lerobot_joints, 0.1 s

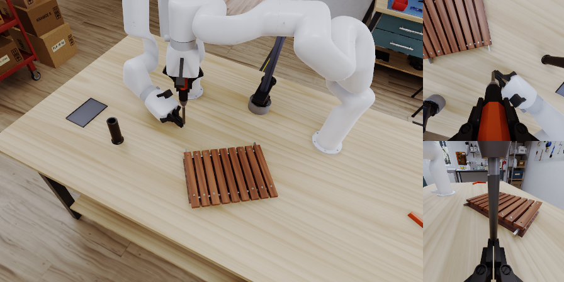R joints -57 12 25 161 66 72 -170, 316 -243 77, 20 94 -27, 98 -21 0, 2. L joints 40 32 37 71 -18 83 -81, 321 -220 279, 0 0 -100, 40 -91 0, 30. Camera 958 134 887, -59 -21 -78, -42 90 8
{"right_j1.pos": -56.9, "right_j2.pos": 12.2, "right_j3.pos": 24.7, "right_j4.pos": 160.9, "right_j5.pos": 66.2, "right_j6.pos": 72.4, "right_j7.pos": -170.4, "right_grip.pos": 2, "left_j1.pos": 39.8, "left_j2.pos": 31.8, "left_j3.pos": 37.0, "left_j4.pos": 71.2, "left_j5.pos": -18.4, "left_j6.pos": 82.6, "left_j7.pos": -81.4, "left_grip.pos": 34}

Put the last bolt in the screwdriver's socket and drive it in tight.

{"right_j1.pos": -57.0, "right_j2.pos": 12.1, "right_j3.pos": 24.7, "right_j4.pos": 160.9, "right_j5.pos": 66.1, "right_j6.pos": 72.8, "right_j7.pos": -170.4, "right_grip.pos": 0, "left_j1.pos": 39.6, "left_j2.pos": 31.5, "left_j3.pos": 37.1, "left_j4.pos": 71.7, "left_j5.pos": -18.3, "left_j6.pos": 82.2, "left_j7.pos": -81.4, "left_grip.pos": 0}
